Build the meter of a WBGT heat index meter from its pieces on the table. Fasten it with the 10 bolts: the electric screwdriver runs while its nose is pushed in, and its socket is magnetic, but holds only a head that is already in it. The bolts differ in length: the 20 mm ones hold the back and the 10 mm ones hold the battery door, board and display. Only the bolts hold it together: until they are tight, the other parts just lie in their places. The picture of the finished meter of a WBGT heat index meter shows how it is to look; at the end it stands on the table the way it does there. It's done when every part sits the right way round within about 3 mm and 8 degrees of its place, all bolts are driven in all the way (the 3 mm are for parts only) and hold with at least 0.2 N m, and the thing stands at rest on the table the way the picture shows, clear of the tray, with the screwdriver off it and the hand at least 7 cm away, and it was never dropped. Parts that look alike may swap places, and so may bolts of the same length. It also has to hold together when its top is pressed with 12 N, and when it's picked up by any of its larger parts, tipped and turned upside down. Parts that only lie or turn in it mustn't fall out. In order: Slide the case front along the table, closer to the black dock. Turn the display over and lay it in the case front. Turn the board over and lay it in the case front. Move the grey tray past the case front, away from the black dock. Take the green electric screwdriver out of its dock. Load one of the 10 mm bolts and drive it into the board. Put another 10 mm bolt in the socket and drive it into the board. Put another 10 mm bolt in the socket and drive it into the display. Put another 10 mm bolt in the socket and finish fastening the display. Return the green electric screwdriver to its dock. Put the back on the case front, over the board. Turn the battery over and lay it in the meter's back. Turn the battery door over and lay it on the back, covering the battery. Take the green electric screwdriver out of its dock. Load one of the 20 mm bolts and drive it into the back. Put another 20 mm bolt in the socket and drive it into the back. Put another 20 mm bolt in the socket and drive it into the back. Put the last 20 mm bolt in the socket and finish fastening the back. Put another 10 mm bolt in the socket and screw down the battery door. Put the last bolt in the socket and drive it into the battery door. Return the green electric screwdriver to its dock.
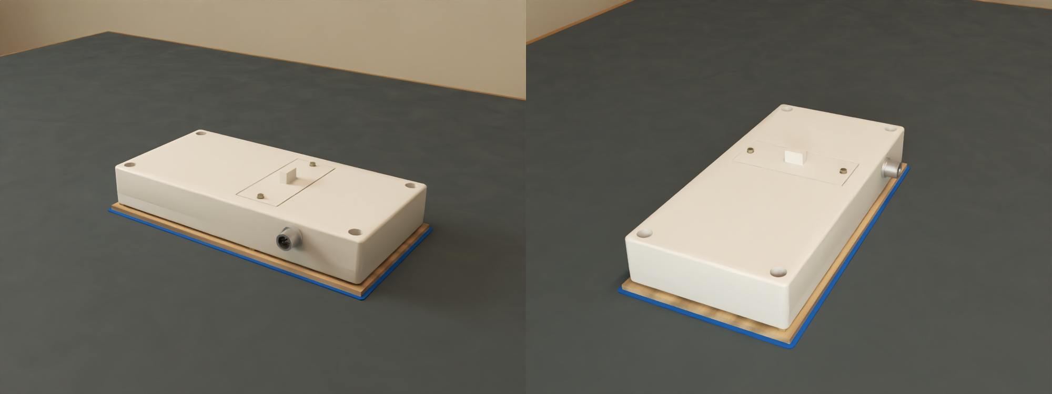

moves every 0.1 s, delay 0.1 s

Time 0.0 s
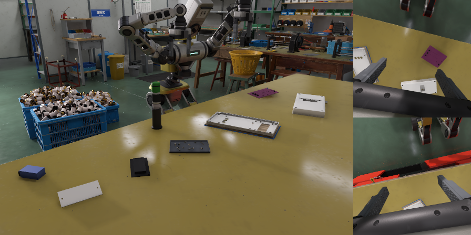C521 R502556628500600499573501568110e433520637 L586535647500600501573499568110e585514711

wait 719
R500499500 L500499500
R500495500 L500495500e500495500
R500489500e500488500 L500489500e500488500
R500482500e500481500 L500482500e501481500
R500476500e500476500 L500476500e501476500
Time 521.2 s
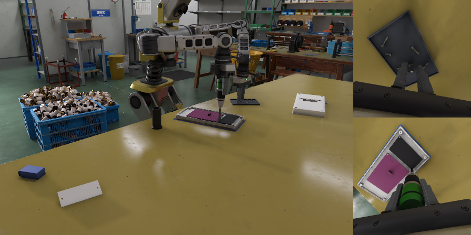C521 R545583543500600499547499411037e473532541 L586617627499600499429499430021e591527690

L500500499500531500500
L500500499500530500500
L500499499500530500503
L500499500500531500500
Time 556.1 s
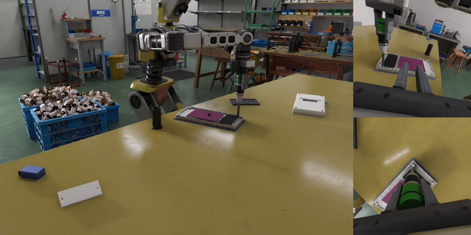C521 R569582560500600499547499411037e497530551 L563583605447517417416499554018e590557721

hold
R500505500
hold
hold
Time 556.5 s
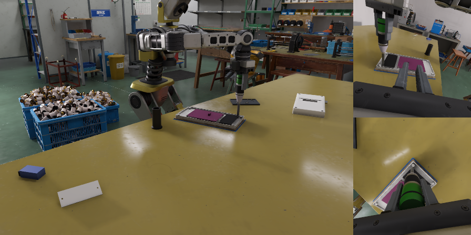C521 R569582560500600499547499411037e497530551 L563583605447517417416499554018e590557721

hold
hold
hold
R500505500
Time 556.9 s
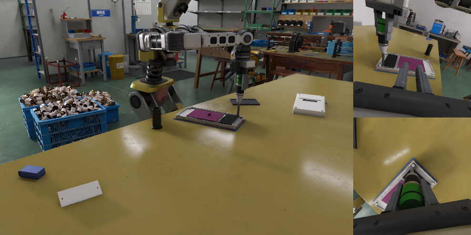C521 R569583560500600499547499411037e497530551 L563583605447517417416499554018e590557721

hold
hold
hold
hold
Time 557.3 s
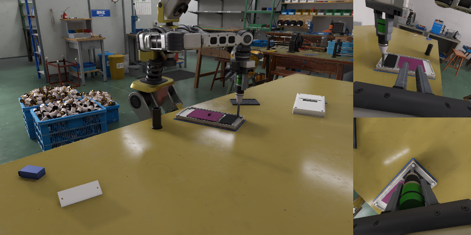C521 R569583560500600499547499411037e497530551 L563583605447517417416499554018e590557721

R500505500
hold
hold
hold
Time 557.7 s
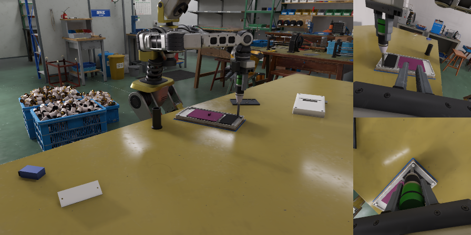C521 R569583560500600499547499411037e497530551 L563583605447517417416499554018e590557721

hold
hold
R500505500
hold
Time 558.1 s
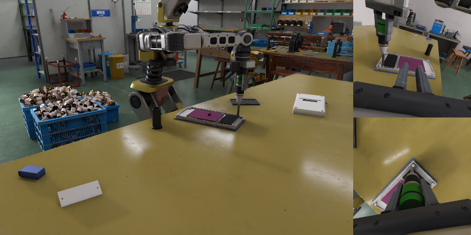C521 R569583560500600499548499412037e497530551 L563583605447517417416499554018e590557721

hold
hold
hold
hold
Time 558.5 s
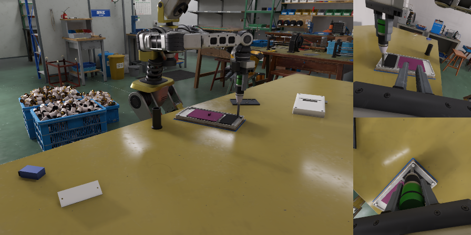C521 R569583560500600499547499412037e497530551 L563583605447517417416499554018e590557721

R500505500
hold
hold
hold
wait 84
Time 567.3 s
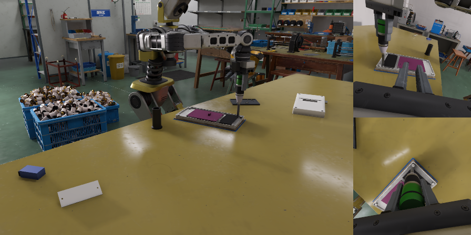C521 R569583560500600499547499411037e497530551 L563583605447517417416499554018e590557721

hold
hold
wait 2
R500501500
R500497500
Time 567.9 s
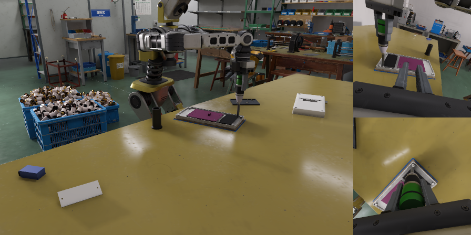C521 R569583560500600499547499411037e497530551 L563583605447517417416499554018e590557721

R500492500
R500488500
R497480501
R493476503
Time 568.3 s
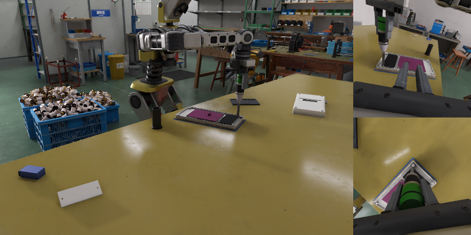C521 R569580560500600500547500411037e497529551 L563583605447517417416499554018e590557721

R482474505e484486494
R470473509
R460478512
R455485514
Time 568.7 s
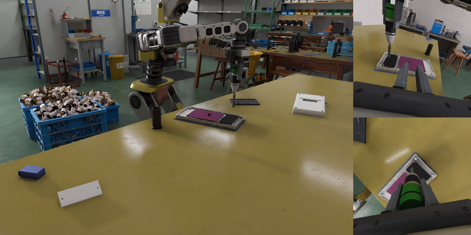C521 R561570562500600499547499412037e491524548 L563583605447517417416499554018e590557721

R452491514
R451494514
R454494513
R458494512e466498496
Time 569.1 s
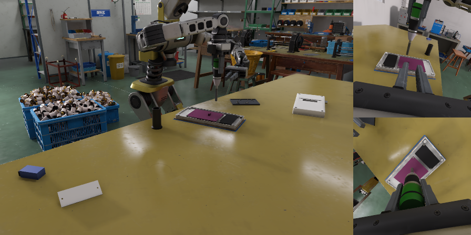C521 R541565568501600499547499412037e474523543 L563583605446517417416499554018e590557721

R468495509
R479495506
R490497503
hold
